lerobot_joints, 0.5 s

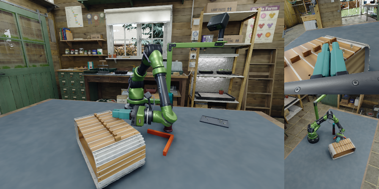R joints -32 49 -1 104 -114 130 -74, 378 -3 145, 8 -100 5, -100 -8 3, 6. Camera 864 198 366, -95 -17 -26, -18 98 0
{"j1.pos": -31.6, "j2.pos": 49.2, "j3.pos": -1.1, "j4.pos": 103.5, "j5.pos": -114.2, "j6.pos": 130.1, "j7.pos": -74.4, "grip.pos": 7}

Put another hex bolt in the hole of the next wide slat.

{"j1.pos": -31.7, "j2.pos": 49.3, "j3.pos": -0.6, "j4.pos": 103.7, "j5.pos": -113.7, "j6.pos": 130.1, "j7.pos": -74.0, "grip.pos": 0}
